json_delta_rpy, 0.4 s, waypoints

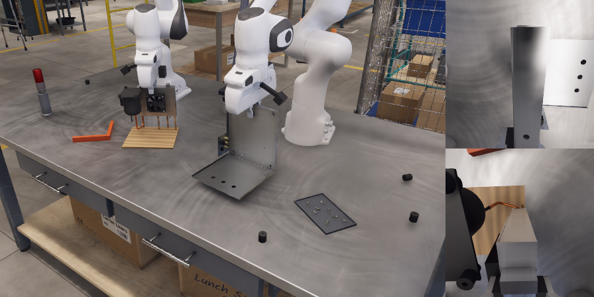R 332 -130 928, 0 0 -100, -85 -53 0, 26. L 374 322 963, -9 1 -100, 99 -6 -9, 4. Camera 1266 853 1408, -71 -51 -48, -58 81 0

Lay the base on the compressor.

{"right": {"position": {"x": -7.5, "y": 17.3, "z": 4.2}, "rotation": {"roll": 0.0, "pitch": -0.1, "yaw": -15.6}, "grip": 0.00}, "left": {"position": {"x": 0.0, "y": 0.1, "z": 1.2}, "rotation": {"roll": -0.1, "pitch": -0.2, "yaw": 0.0}, "grip": 0.00}}
